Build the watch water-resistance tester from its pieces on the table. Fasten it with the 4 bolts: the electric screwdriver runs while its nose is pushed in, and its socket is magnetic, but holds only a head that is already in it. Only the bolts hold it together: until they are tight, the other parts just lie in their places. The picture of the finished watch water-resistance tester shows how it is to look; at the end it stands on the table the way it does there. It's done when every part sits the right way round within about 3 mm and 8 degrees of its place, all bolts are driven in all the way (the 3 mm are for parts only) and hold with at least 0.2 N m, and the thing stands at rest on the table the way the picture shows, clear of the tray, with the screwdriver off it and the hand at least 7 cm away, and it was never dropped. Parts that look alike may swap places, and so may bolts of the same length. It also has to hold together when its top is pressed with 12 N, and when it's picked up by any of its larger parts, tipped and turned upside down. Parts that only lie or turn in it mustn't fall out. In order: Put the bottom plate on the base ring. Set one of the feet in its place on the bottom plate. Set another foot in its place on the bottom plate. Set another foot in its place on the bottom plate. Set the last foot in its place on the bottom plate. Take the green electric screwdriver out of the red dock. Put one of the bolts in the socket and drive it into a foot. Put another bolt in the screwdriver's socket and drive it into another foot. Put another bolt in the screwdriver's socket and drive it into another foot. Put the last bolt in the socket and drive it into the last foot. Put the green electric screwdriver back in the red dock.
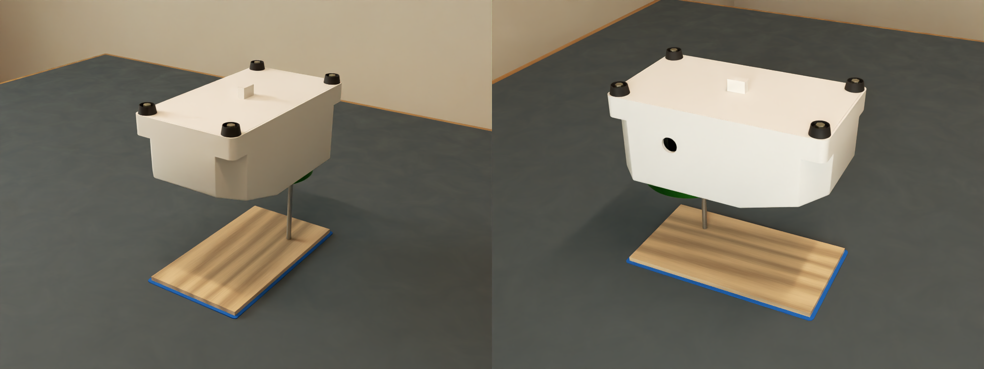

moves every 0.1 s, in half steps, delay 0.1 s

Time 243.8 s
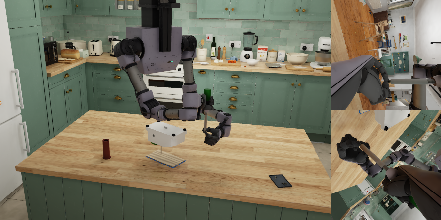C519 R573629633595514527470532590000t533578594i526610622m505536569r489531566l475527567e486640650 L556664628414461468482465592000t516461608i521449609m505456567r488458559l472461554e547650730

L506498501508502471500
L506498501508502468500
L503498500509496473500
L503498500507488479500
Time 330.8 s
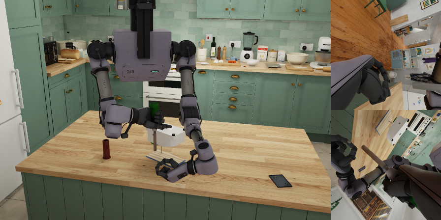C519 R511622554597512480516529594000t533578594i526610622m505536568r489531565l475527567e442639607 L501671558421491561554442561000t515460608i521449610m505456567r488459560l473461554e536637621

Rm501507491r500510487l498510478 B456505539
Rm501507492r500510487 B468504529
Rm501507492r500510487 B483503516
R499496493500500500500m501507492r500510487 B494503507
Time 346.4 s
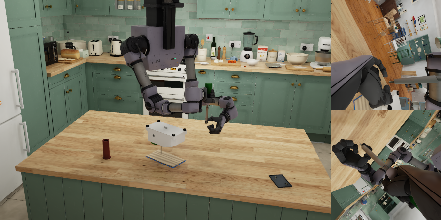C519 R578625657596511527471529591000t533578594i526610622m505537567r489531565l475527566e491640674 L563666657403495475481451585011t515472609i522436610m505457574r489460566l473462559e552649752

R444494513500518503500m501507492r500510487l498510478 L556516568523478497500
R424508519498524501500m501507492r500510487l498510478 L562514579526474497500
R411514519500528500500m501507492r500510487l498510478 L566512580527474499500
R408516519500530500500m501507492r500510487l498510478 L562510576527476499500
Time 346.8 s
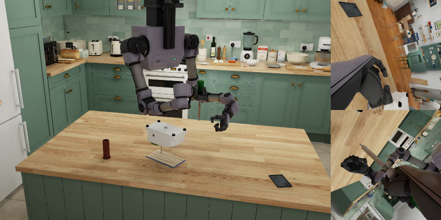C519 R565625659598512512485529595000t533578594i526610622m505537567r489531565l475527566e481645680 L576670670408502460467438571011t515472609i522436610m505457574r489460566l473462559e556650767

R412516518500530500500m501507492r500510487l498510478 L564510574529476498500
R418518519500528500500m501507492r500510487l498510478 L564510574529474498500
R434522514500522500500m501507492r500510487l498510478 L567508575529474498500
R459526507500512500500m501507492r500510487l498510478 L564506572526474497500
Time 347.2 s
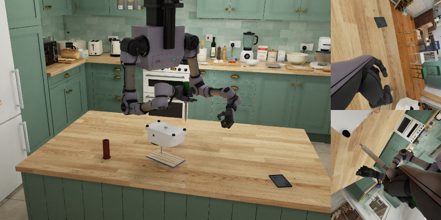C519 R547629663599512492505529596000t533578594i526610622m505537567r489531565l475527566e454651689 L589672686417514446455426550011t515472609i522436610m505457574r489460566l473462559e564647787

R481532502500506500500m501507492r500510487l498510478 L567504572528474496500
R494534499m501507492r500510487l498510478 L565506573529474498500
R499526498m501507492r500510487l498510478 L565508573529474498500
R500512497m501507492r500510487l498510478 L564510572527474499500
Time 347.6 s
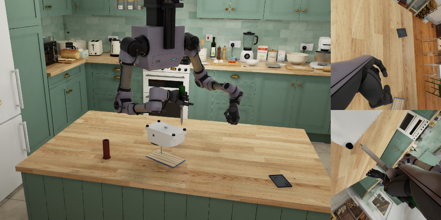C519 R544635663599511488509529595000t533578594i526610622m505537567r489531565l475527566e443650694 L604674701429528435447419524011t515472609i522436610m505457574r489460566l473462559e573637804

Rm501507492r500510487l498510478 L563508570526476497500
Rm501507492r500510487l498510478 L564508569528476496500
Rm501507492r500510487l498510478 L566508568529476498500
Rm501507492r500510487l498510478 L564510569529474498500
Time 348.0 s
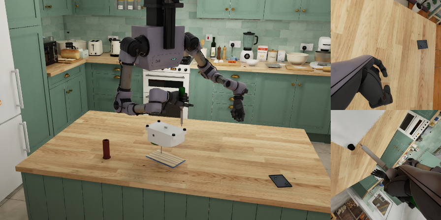C519 R543636663599511488509529595000t533578594i526610622m505537567r489531565l475527566e443650695 L618676716442543431443418497011t515472609i522436610m505457574r489460566l473462559e584624816

Rm501507492r500510487l498510478 L563510570528474496500
Rm501507492r500510487l498510478 L560510570528474496500
Rm501507492r500510487l498510478 L564510572529474498500
Rm501507492r500510487l498510478 L565512573529474498500
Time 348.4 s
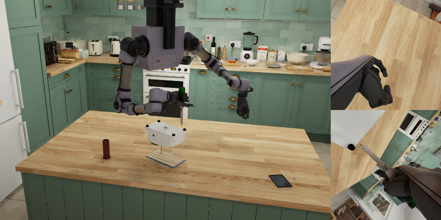C519 R544636663599512488509529595000t533578594i526610622m505537567r489531565l475527566e443650695 L631679730456558431445422470011t515472609i522436610m505457574r489460566l473462559e592611822

Rm501507492r500510487l498510478 L567512575529476498500
Rm501507492r500510487l498510478 L564512572529476498500
Rm501507492r500510487l498510478 L567510572529474498500
Rm501507492r500510488l498510478 L564510572528474496500
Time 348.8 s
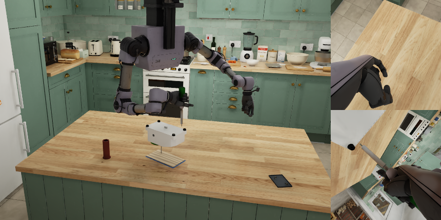C519 R544636663599512488509529595000t533578594i526610622m505537567r489531565l475527566e443650695 L646682746469572438452432446011t515472609i522436610m505457574r489460566l473462559e598602823

Rm501507492r500510488l498510478 L559510575529476495500
Rm501507492r500510487l498510478 L548510580530476496500
Rm501507492r500510487l498510478 L536510584529474498500
Rm501507492r500510487l498510478 L528510590529474498500
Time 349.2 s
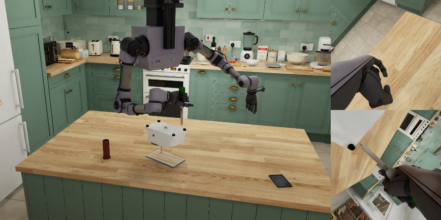C519 R544636663599512488509529595000t533578594i526610622m505537567r489531565l475527566e443650695 L658685763481584449462446425011t515472609i522436610m505457574r489460566l473462559e600602822

Rm501507492r500510487l498510478 L520510596529476498500
Rm501507492r500510487l498510478 L514510598529476498500
Rm501507492r500510487l498510478 L515510600530474496500
Rm501507492r500510487l498510478 L516510602530474496500
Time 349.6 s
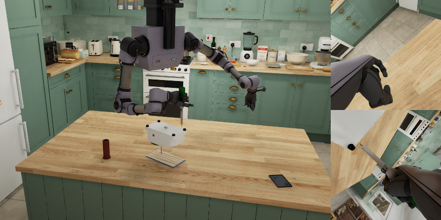C519 R544636663599512488509529595000t533578594i526610622m505537567r489531565l475527566e443650695 L663687784490593465477464410011t515472609i522436610m505457574r489460566l473462559e601599823

Rm501508492r500510487l498510478 L516512597529474498500
Rm501508492r500510487l498510478 L516512597529474498500
Rm501507492r500509487l498510478 L515512593528476496500
Rm501507492r500509487l498510478 L515512587528478496500
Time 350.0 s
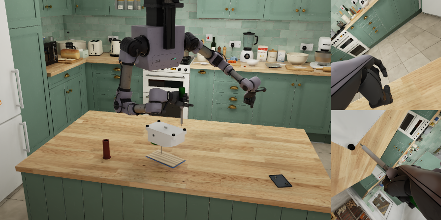C519 R544636663599512488509529595000t533578594i526610622m505537567r489531565l475527566e443650695 L667689806497599484494484402011t515472609i522436610m505457574r489460566l473462559e599603822

Rm501507492r500509487l498510478 L515512577523480497500
Rm501507492r500510487l498510478 L509510557517486499500
Rm501507492r500510487l498510478 L504506535512492499500
Rm501507492r500510487l498510478 L502504516
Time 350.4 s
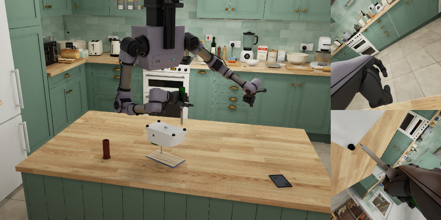C519 R544636663599512487509529595000t533578594i526610622m505537567r489531565l475527566e443650695 L670691821499600498506498400011t515472609i522436610m505457574r489460566l473462559e597611818

Rm501507492r500509487l498510478
Rm501507492r500509487l498510478
Rm501507492r500510487l498510478
Rm501507492r500510487l498510478
Rm501507492r500510487l498510478
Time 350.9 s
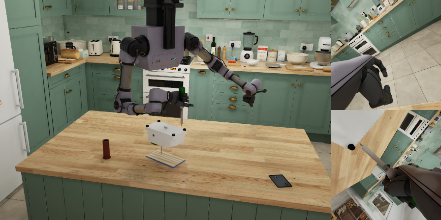C519 R544636663599512488509529595000t533578594i526610622m505537567r489531565l475527566e443650695 L670692822500600500507500400011t515472609i522436610m505457574r489460566l473462559e597612817

Rm501507492r500510487l498510478
Rm501507492r500510487l498510478
Rm501507492r500510487l498510478
Rm501507492r500510487l498510478
Rm501507492r500510487l498510478
Rm501507492r500510487l498510478
Rm501507492r500510487l498510478
Rm501507492r500510487l498510478
Rm501507492r500510487l498510478
Rm501507492r500510487l498510478
Rm501507492r500510487l498510478
Rm501507492r500510487l498510478
R503500498m501507492r500510487l498510478
R507500492m501507492r500510487l498510478
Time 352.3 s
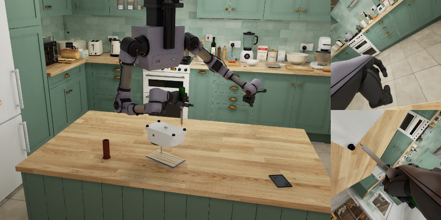C519 R544636663599512488509529595000t533578594i526610622m505537567r489531565l475527566e443650695 L670692822500600500507500400011t515472609i522436610m505457574r489460566l473462559e597612817

R510500490m501507492r500510487l498510478
R508500491m501507492r500510488l498510478
R508500491m501507492r500510488l498510478
R508502491501500502500m501507492r500510487l498510478
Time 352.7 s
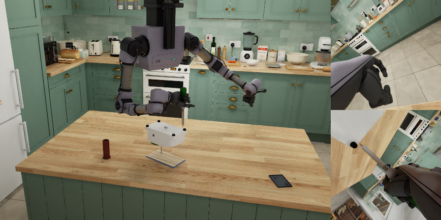C519 R546636661599512488509529595000t533578594i526610622m505537567r489532565l475527566e446650693 L670692822500600500507500400011t515472609i522436610m505457574r489460566l473462559e597612817

R508502491m501507492r500509487l498510478
R507502492m501507492r500509487l498510478
R505504493m501507492r500510487l498510478
R503506495m501507492r500510487l498510478
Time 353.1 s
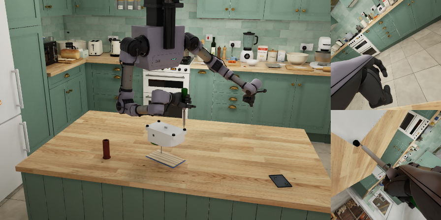C519 R547637659599512488509528595000t533578594i526610622m505537567r489531565l475527566e447650692 L670692822500600500507500400011t515472609i522436610m505457574r489460566l473462559e597612817

R505506496m501507492r500510487l498510478
R503504498m501507492r500510487l498510478
R502504499m501507492r500510487l498510478
Rm501507492r500510487l498510478
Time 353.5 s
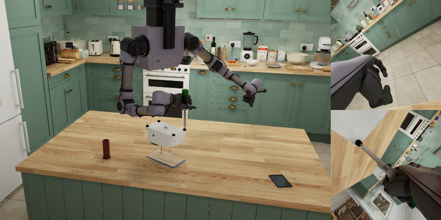C519 R548638658599512488509529595000t533578594i526610622m505537567r489531565l475527566e448650692 L670692822500600500507500400011t515472609i522436610m505457574r489460566l473462559e597612817

R500502500m501507492r500510487l498510478
R500502500m501507492r500510487l498510478
R500502500m501507492r500510487l498510478
R500502500m501507492r500510487l498510478
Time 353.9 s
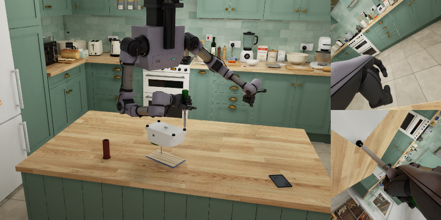C519 R548639658599512488509528595000t533578594i526610622m505537567r489531565l475527566e448650693 L670692822500600500507500400011t515472609i522436610m505457574r489460566l473462559e597612817

R500498500m501507492r500510488l498510478
Rm501507492r500510488l498510478
Rm501507491r500510487l498510478
Rm501507491r500509487l498510478
Rm501507491r500509487l498510478
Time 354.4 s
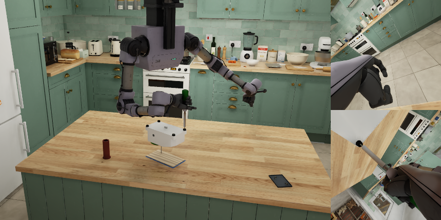C519 R548639658599512488509528595000t533578594i526610622m505537567r489531565l475527566e448650692 L670692822500600499507499400011t515472609i522436610m505457574r489460566l473462559e597612817

Rm501507492r500510487l498510478
Rm501507492r500510488l498510478
Rm501507492r500510488l498510478
R500500497m501507492r500510488l498510478
Rm501507492r500510487l498510478
R500498497m501507492r500510487l498510478
Rm501507492r500510487l498510478
R500500500m501507492r500510487l498510478
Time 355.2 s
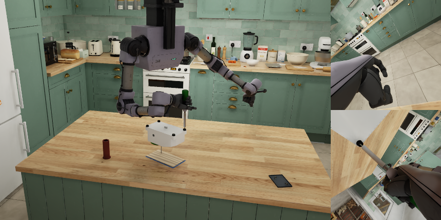C519 R548639658599512488509528595000t533578594i526610622m505537567r489531565l475527566e448650692 L670692822500600500507500400011t515472609i522436610m505457574r489460566l473462559e597612817

Rm501507492r500510487l498510478
Rm501507492r500510487l498510478
R500502500m501507492r500510487l498510478
Rm501507492r500510487l498510478
R501502502m501507492r500510487l498510478
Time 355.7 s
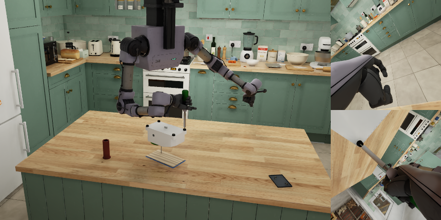C519 R548639658599512488509529595000t533578594i526610622m505537567r489531565l475527566e448650692 L670692822500600500507500400011t515472609i522436610m505457574r489460566l473462559e597612817

R501502502m501507492r500510487l498510478
R500502503m501507492r500510487l498510478
R498502501m501507492r500510487l498510478
R500502500m501507492r500510487l498510478
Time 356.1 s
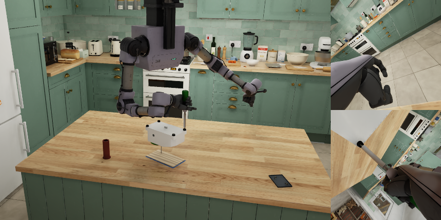C519 R548640659599512488508529595000t533578594i526610622m505537567r489531565l475527566e448650693 L670692822500600499507499400011t515472609i522436610m505457574r489460566l473462559e597612817

Rm501507492r500510487l498510478
R502502499m501507492r500510487l498510478
R500502500m501507492r500510487l498510478
R500502500m501507492r500510487l498510478
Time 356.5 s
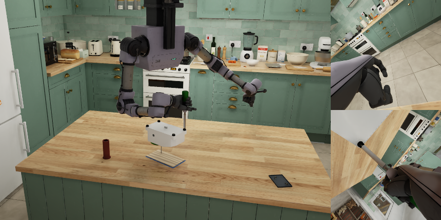C519 R548640658599512488508529595000t533578594i526610622m505537567r489531565l475527566e448650693 L670692822500600499507500400011t515472609i522436610m505457574r489460566l473462559e597612817

R500504500m501507492r500510487l498510478
R500504500m501507492r500510487l498510478
R500502500m501507492r500510487l498510478
R500500500m501507492r500510488l498510478
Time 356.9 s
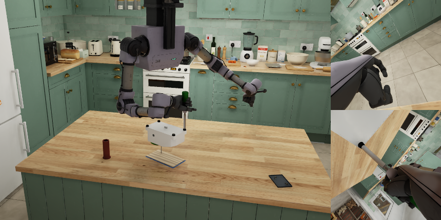C519 R548641658599512488508529595000t533578594i526610622m505537567r489531565l475527566e448650693 L670692822500600500507500400011t515472609i522436610m505457574r489460566l473462559e597612817

Rm501507492r500510488l498510478
Rm501507492r500510487l498510478
Rm501507492r500510487l498510478
Rm501507492r500510487l498510478
Rm501507492r500510487l498510478
Rm501507492r500510487l498510478
Rm501507492r500510487l498510479
R500502500m501507492r500510487l498510479
R500506500m501507492r500510488l498510478
Rm501507492r500510488l498510478
R498506501m501507492r500510487l498510478
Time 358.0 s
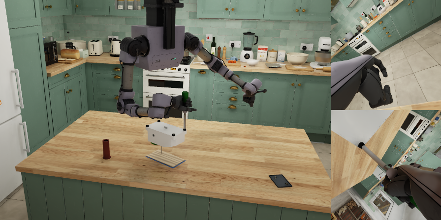C519 R548641658598512488508528596000t533578594i526610622m505537567r489531565l475527566e448650693 L670692822500600499507499400011t515472609i522436610m505457574r489460566l473462559e597612817

R498506501m501507492r500509487l498510479
Rm501507492r500510487l498510479
R498506501m501507492r500510488l498510479
R498506501m501507492r500510488l498510478
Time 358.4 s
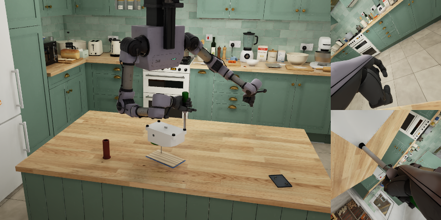C519 R548642658598512488508528596000t533578594i526610622m505537567r489531565l475527566e448650693 L670692822500600499507499400011t515472609i522436610m505457574r489460566l473462559e597612817

R498506501m501507492r500510488l498510478
R498506501m501507492r500510488l498510479
Rm501507492r500509488l498510479
R498508501m501507492r500509487l498510479
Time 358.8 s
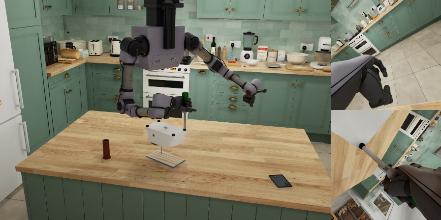C519 R548642658598512488508528596000t533578594i526610622m505537567r489532565l475527566e448650693 L670692822500600499507499400011t515472609i522436610m505457574r489460566l473462559e597612817

Rm501507492r500509487l498510478
Rm501507492r500510487l498510478
Rm501507492r500510488l498510479
Rm501507492r500510488l498510479
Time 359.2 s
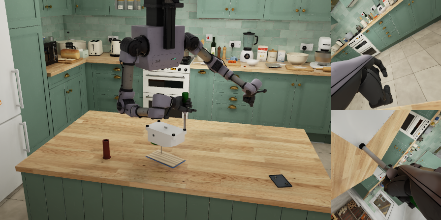C519 R548642658598513488508528596000t533578594i526610622m505537567r489531565l475527566e448650694 L670692822500600499507499400011t515472609i522436610m505457574r489460566l473462559e597612817

R498506501m501507492r500510488l498510479
Rm501507492r500510488l498510478
R498508501m501507492r500509488l498510478
Rm501507492r500509488l498510478
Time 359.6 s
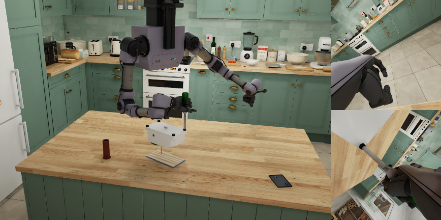C519 R548642658598513488508528596000t533578594i526610622m505537567r489531565l475527566e448650694 L670692822500600499507499400011t515472609i522436610m505457574r489460566l473462559e597612817

Rm501507492r500510488l498510479
Rm501507492r500510488l498510479
Rm501507492r500510488l498510479
R498506501m501507492r500509488l498510478
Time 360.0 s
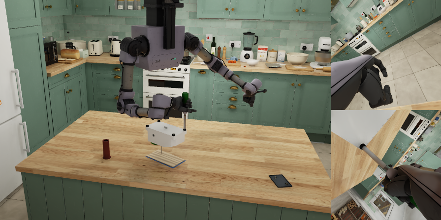C519 R548643658598513488508529595000t533578594i526610622m505537567r489532565l475527566e448650694 L670692822500600499507499400011t515472609i522436610m505457574r489460566l473462559e597612817

R498508501m501507492r500509488l498510478
Rm501507492r500509488l498510478
Rm501507492r500510488l498510479
Rm501507492r500510488l498510479
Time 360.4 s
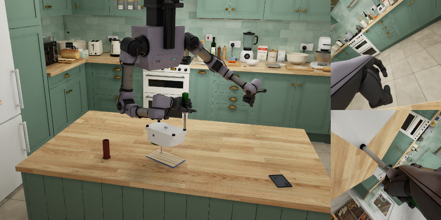C519 R548643658598513488508529595000t533578594i526610622m505537567r489531565l475527566e448650694 L670692822500600499507499400011t515472609i522436610m505457574r489460566l473462559e597612817

R498508501m501507492r500509488l498510479
Rm501507492r500509488l498510478
Rm501507492r500509488l498510478
Rm501507492r500510488l498510478
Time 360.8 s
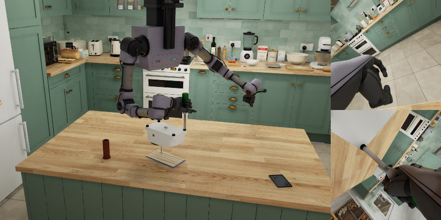C519 R548643658598513488508529595000t533578594i526610622m505537567r489531565l475527566e448650694 L670692822500600499507499400011t515472609i522436610m505457574r489460566l473462559e597612817

Rm501507492r500510488l498510479
Rm501507492r500509488l498510479
Rm501507492r500509487l498510478
Rm501507492r500509487l498510478
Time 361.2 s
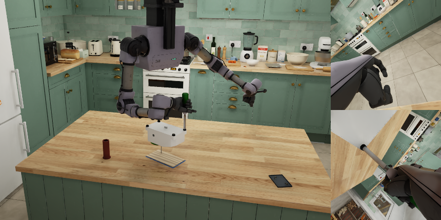C519 R548643658598513488508529595000t533578594i526610622m505537567r489532565l475527566e448650694 L670692822500600499507499400011t515472609i522436610m505457574r489460566l473462559e597612817

Rm501507492r500509487l498510478
R498502501m501507492r500509488l498510478
R498494501m501507492r500509488l498510478
R496484501m501507492r500509488l498510478
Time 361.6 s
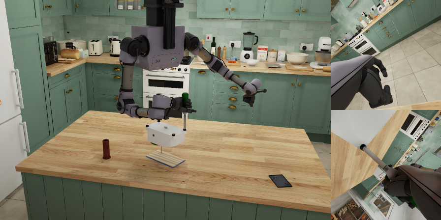C519 R548643658598513488508529595000t533578594i526610622m505537567r489531565l475527566e448650694 L670692822500600499507499400011t515472609i522436610m505457574r489460566l473462559e597612817

R489480506m501507492r500509488l498510478
R481478512m501507492r500509488l498510478
R476488514m501507492r500510488l498510478
R476494514m501507492r500510488l498510478
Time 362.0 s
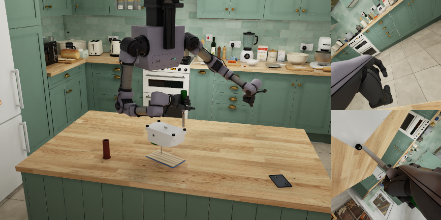C519 R545639660599512488509529595000t533578594i526610622m505537567r489531565l475527566e445650694 L670692822500600499507499400011t515472609i522436610m505457574r489460566l473462559e597612817

R486496508m501507492r500509488l498510478
Rm501507492r500509488l498510478
Ri500500499m501507492r500509488l498510478
Rm501507492r500509488l498510478
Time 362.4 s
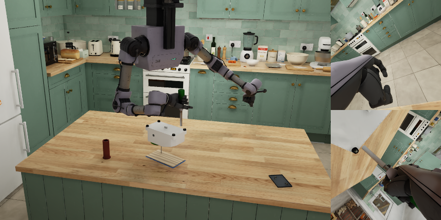C519 R543639662599512488509528595000t533578594i526610622m505537567r489532565l475527566e441650695 L670692822500600499507499400011t515472609i522436610m505457574r489460566l473462559e597612817

Rm501507492r500509488l498510478
Rm501507492r500509488l498510478
Rm501507492r500509488l498510478
Ri500500501m501507492r500509488l498510478
Rm501507492r500509488l498510478
Rm501507492r500509488l498510478
Rm501507492r500509488l498510478
Rm501507492r500509488l498510478
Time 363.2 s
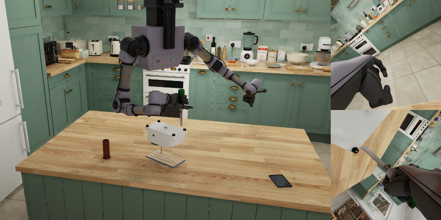C519 R543639661599512488509529595000t533578594i526610621m505537567r489532565l475527566e442650695 L670692822500600500507500400011t515472609i522436610m505457574r489460566l473462559e597612817

Rm501507492r500509488l498510478
Rm501507492r500509488l498510478
Rm501507491r500509488l498510478
Rm501507491r500509488l498510478
Ri500500499m501507491r500509488l498510478
Rm501507492r500509488l498510478
Rm501507492r500509488l498510478
Rm501507492r500510488l498510478
Rm501507492r500510488l498510478
Ri500500501m501507492r500509488l498510478
Rm501507492r500509488l498510478
Rm501507492r500509488l498510478
Rm501507492r500509488l498510478
Rm501507492r500510488l498510478
Rm501507492r500510488l498510478
Rm501507492r500509488l498510478
Rm501507492r500509488l498510478
Rm501507492r500509488l498510478
Ri500500499m501507492r500510488l498510478
Rm501507492r500510488l498510478
Rm501507492r500509488l498510478
Rm501507492r500509488l498510478
Rm501507492r500509488l498510478
Ri500500501m501507492r500510488l498510478
Rm501507492r500510488l498510478
Rm501507492r500509488l498510478
Rm501507492r500509488l498510478
Rm501507492r500509488l498510478
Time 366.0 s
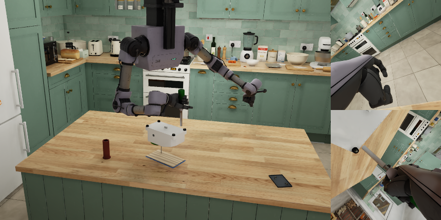C519 R543639661599512488509529595000t533578594i526610621m505537567r489532565l475527566e442650695 L670692822500600500507500400011t515472609i522436610m505457574r489460566l473462559e597612817

Rm501507492r500510488l498510478
Rm501507492r500510488l498510478
Rm501507492r500509488l498510478
Rm501507492r500509488l498510478
Ri500500499m501507492r500509488l498510478
Rm501507492r500510488l498510478
Rm501507492r500510488l498510478
Rm501507492r500510488l498510478
Rm501507492r500509488l498510478
Ri500500501m501507492r500509488l498510478
Rm501507492r500509488l498510478
Rm501507492r500510488l498510478
Rm501507492r500510488l498510478
Rm501507492r500510488l498510478
Rm501507492r500509488l498510478
Rm501507492r500509488l498510478
Rm501507492r500510488l498510478
Rm501507492r500510488l498510478
Ri500500499m501507492r500510488l498510478
R502488499m501507492r500509488l498510478
R503472498500498500500m501507492r500509488l498510478
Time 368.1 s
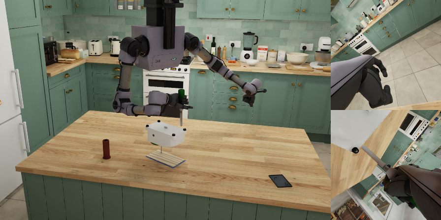C519 R543639661599512488509528595000t533578594i526610621m505537567r489532565l475527566e442650695 L670692822500600500507500400011t515472609i522436610m505457574r489460566l473462559e597612817

R519458482500494500500m501507492r500510488l498510478
R539452459498488501500m501507492r500510488l498510478
R555450441498484501500i500500501m501507492r500510488l498510478
R560448435498482501500m501507492r500509488l498510478
